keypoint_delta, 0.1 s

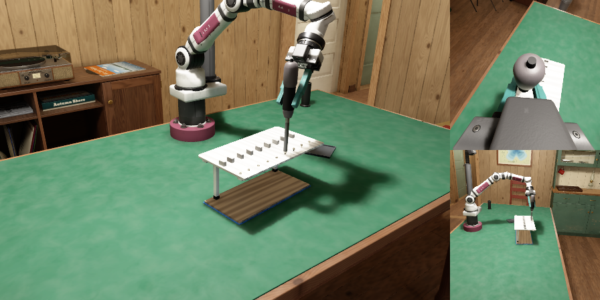R 153 292 934, -37 76 -53, -82 0 58, 29. Camera 570, 0 41 91, 100 0 0

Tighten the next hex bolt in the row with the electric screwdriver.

R500502501476500517524500483
